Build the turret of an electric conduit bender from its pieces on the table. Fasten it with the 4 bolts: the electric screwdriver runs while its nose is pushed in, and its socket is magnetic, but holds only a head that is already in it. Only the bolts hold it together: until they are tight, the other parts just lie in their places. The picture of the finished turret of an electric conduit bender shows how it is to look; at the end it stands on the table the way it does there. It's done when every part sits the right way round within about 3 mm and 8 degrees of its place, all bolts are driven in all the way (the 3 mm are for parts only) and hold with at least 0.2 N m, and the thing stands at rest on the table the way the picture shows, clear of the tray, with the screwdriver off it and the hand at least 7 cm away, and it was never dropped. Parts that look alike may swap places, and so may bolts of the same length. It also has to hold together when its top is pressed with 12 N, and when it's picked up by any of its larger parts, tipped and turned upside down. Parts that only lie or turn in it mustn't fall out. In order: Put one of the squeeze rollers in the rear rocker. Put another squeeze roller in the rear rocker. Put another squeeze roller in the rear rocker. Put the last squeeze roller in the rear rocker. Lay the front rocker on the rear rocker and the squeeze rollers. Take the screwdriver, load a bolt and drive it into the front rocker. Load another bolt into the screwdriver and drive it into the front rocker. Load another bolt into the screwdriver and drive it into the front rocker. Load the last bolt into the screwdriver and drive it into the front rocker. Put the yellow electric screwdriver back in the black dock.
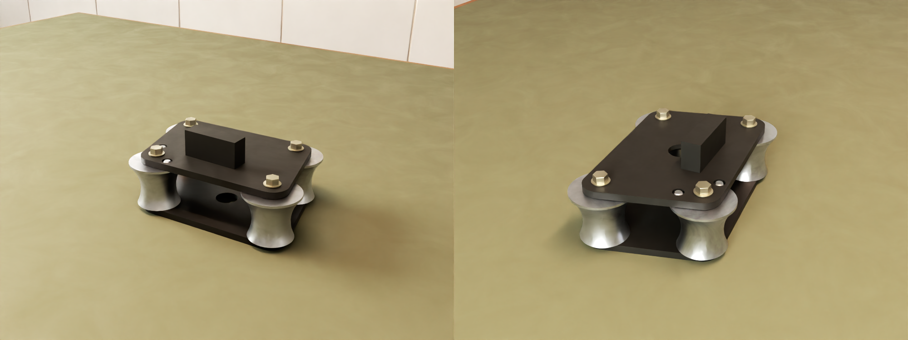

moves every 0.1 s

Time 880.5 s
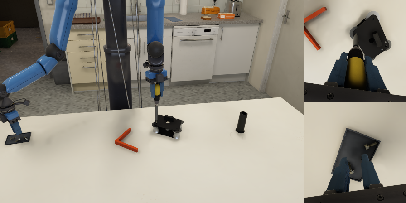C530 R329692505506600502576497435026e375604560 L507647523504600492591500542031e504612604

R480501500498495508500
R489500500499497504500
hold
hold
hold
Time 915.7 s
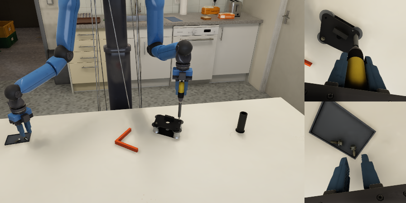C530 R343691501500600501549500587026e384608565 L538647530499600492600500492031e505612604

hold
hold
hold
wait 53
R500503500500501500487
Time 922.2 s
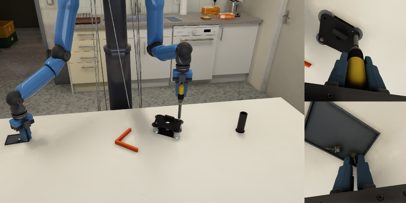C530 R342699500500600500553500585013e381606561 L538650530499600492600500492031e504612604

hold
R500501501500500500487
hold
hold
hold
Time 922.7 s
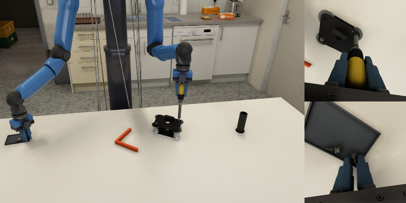C530 R342700500500600500553500585008e381606561 L538650530499600492600500492031e504612604

hold
hold
hold
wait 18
L500501500
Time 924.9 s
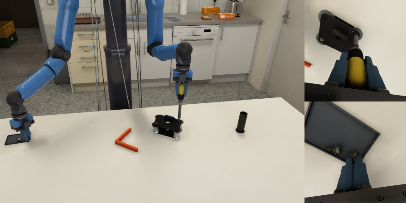C530 R342700500500600500553500585005e381606561 L538650530499600492600500492031e504612604

L500504500
L499505500
L499505500
L500506500
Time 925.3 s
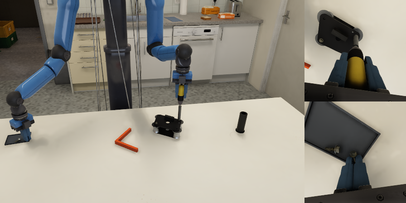C530 R342700500500600500553500585005e381606561 L538652530499600492600500492031e504612605

L500505500
L500506501
hold
hold
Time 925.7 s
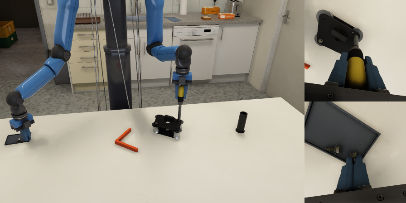C530 R342700500500600500553500585005e381606561 L538653531499600491600500492031e504612605

L500505500
hold
hold
hold
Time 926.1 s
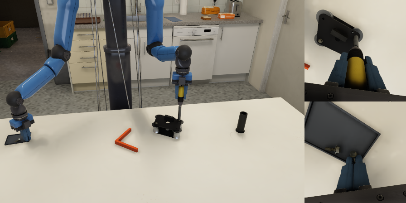C530 R342700500500600500553500585005e381606561 L538653531499600491600500492031e504612605

hold
hold
hold
L500504500
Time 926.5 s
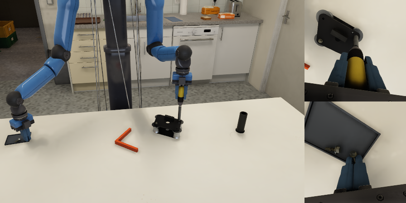C530 R342700500500600500553500585005e381606561 L538654530499600491600500492031e504612605

L500505500
hold
hold
hold
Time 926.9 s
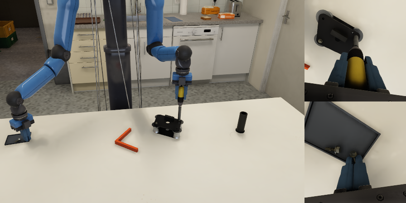C530 R342700500500600500553500585005e381606561 L538654530499600492600500492031e504612605

hold
L500505501
hold
hold
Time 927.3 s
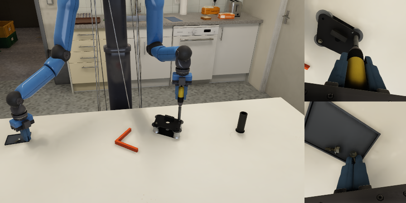C530 R342700500500600500553500585005e381606561 L538654531499600491600500492031e504612605

hold
L500505500
hold
L500505500
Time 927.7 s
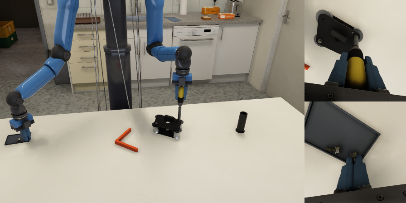C530 R342700500500600500553500585005e381606561 L538654530499600491600500492031e504612605

hold
L500505500
hold
L500505500
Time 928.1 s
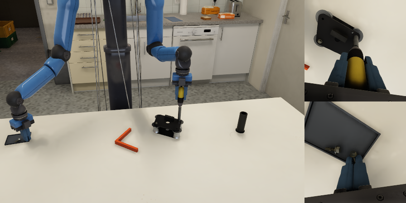C530 R342700500500600500553500585005e381606561 L538655530499600492600500492031e504612605

hold
L500505501
hold
L500505500
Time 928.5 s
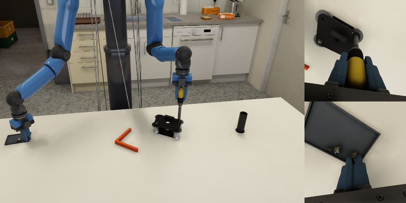C530 R342700500500600500553500585005e381606561 L538655531499600491600500492031e504612606

L500505500
hold
hold
hold
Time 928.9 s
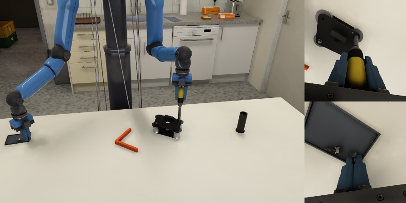C530 R342700500500600500553500585005e381606561 L538655530499600492600500492031e504612605

hold
hold
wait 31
R500498500 L500503501
R500490499 L500494501
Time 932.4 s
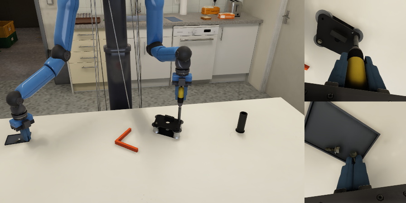C530 R342699501500600500553500585005e381606562 L538654530499600491600500492031e504612605

R503481499501501500500 L498484500
R510477501504506499500 L491476498500499500500
R516480503507511497500 L481473494500498500500
R518488503508514496500 L467483488500498500500
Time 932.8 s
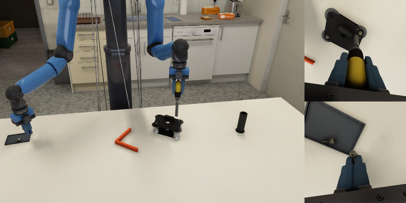C530 R347690501502600507563493578005e384607563 L532645528500600492600499494031e504612604

R519496502509515495500 L456494484500497500500
R521500501510515495500 L452497482500496501500
R521500501509515495500 L452497482500496501500
R521499502509515496500 L453497483500496501500
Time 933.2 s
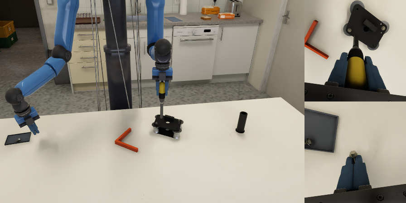C530 R356689502512597520578478559005e383606559 L511644520501600492600499499031e504611601

R522499503509515496500 L453497484500496501500
R522499502509515495500 L453497484500496501500
R521498502509515495500 L453497483500496501500
R521498501509515496500 L452497483500496500500
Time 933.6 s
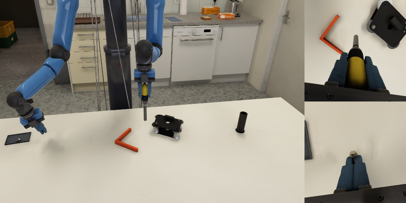C530 R366689503524593529587466535005e383604554 L490643513501600493600499506031e502611592

R522499501509515496500 L452497483500497500500
R522499501509515495500 L453497483499497501500
R522497501509515495500 L454497483499496501500
R522497501509515496500 L454496483500496501500
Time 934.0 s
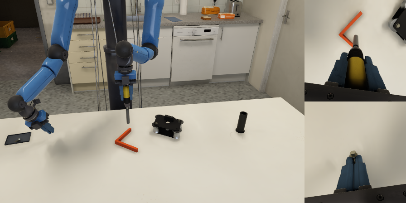C530 R376688504537586535590458509005e382602550 L469642505502600492599499511031e496608582

R522498501509515496500 L454496483500496501500
R521498500508515495500 L456497484500496500500
R521498500508515495500 L462497486500497500500
R521499501509515496500 L472497490500498501500
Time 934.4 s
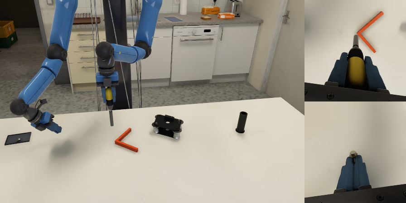C530 R386687504551578536586453481005e382601548 L451641498502600493599499516031e486603571

R522498501509515496500 L482498494
R522497500509515496500 L492498497
R522497500509515496500
R522497499508515496500 L501499501
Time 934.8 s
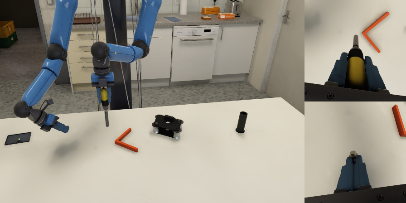C530 R396686504563570533576453455005e382601547 L448641497501600493599500517031e484601568

R522498500508515495500
R521498499509515495500
R521498499509515496500
R521498499509515496500
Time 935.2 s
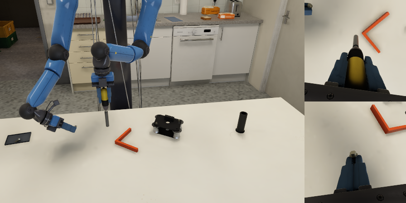C530 R406686504574562526560456433005e384602548 L448641497501600493599500517031e484601569

R521498499509516495500
R521497499509516495500
R521498500509515496500
R521498499508515496500
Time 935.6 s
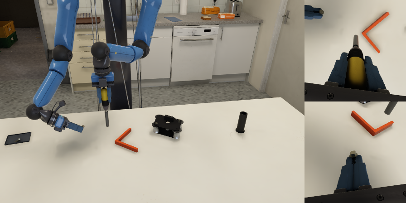C530 R415685503583554516539464415005e386604553 L448641497501600493599500517031e484601569

R521498499508515496500
R520498498509515496500
R520498498509515495500
R520498498509515495500
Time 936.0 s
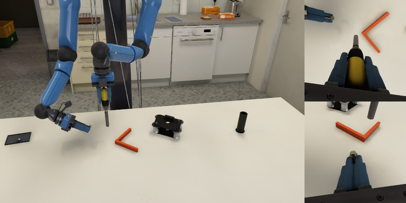C530 R424684502588547503516475404005e390607560 L448641497501600493599500517031e484601569

R520499498509515496500
R520498498508516496500
R519498498508516496500
R519499498509515496500
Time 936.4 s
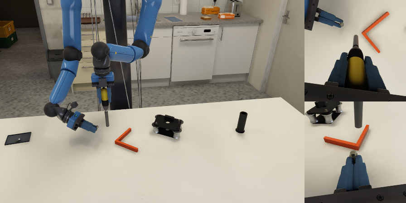C530 R433683501590542488492489401005e394610569 L448641497501600493599500517031e484601569

R519499497508515496500
R522499497507513496500
R523499496506510497500
R520499495503506498500 L500499500
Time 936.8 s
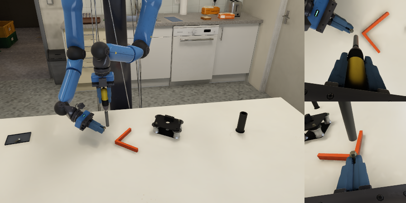C530 R443683499589540476474500403005e396611576 L448641497501600493599500517031e484601569

R516499496
R508499498
R502500499
hold
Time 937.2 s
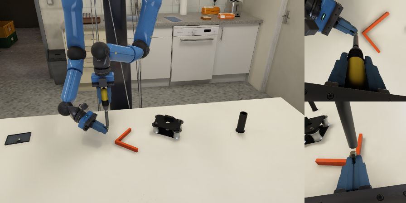C530 R446683498589539475473500404005e397611576 L448641497501600493599500517031e484601569

hold
hold
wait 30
R500499500
R501496498
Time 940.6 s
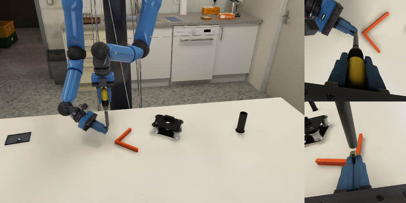C530 R446683498589539476473500404005e397611576 L448641497501600493599500517031e484601569

R502493497
R502493498
R501494499
R500495500
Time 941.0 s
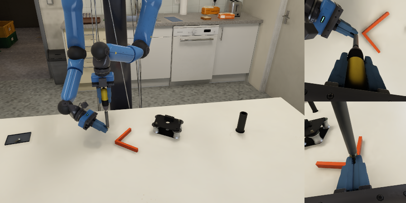C530 R447680497589539476473500404005e397611577 L448641497501600493599500517031e484601569

R500496500
R499497500 L500499500499503500500
R499499501500500499500 L500500500499508500500
R500499501500500497500 L500501501500513500500
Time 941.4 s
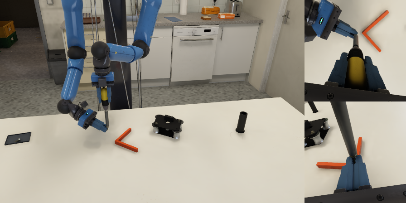C530 R447680497589539476473500404005e397611577 L448640497501600493599500511031e484602569

R500499500499500495500 L500500500500515500500
R500499500499500494500 L499500500499517500500
R501499500499500494500 L499499501500518500500
L500499501500518500500
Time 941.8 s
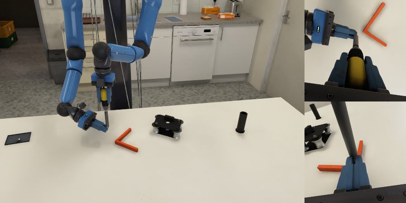C530 R447680497592531475473502404005e397611574 L448641497499600493599500485031e485602569

R500500500499500499500 L500499501500518500500
L500499501500517500500
L499499501500517500500
R500499500 L499499500500518500500
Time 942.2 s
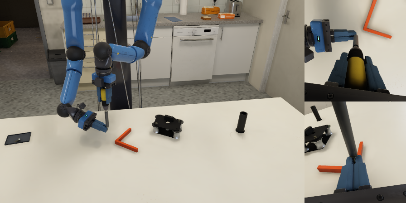C530 R447680497592530475473501404005e397611573 L448641497496600493591500459031e485602569

L499499500500518500500
L500499501500517500500
L500499501500517500500
L500499501501518500500
